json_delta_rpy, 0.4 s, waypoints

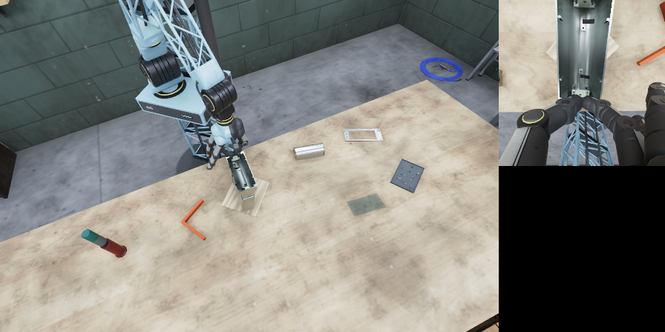R 282 421 223, 0 0 -100, 65 -76 0, 0, tips 0 -10 176, 30 105 172, 0 9 178, -30 95 176. Base. Camera 772 768 970, -49 -29 -82, -37 92 -10

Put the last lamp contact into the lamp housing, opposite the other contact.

{"arm": {"position": {"x": 1.1, "y": 0.4, "z": -13.4}, "rotation": {"roll": 0.1, "pitch": 0.5, "yaw": 0.5}, "thumb": {"thumb_x": 0.0, "thumb_y": 24.3, "thumb_z": -12.9}, "index": {"index_x": 0.0, "index_y": 3.2, "index_z": -2.2}, "middle": {"middle_x": 0.0, "middle_y": -35.9, "middle_z": -21.9}, "ring": {"ring_x": 0.0, "ring_y": -0.4, "ring_z": 0.2}}}
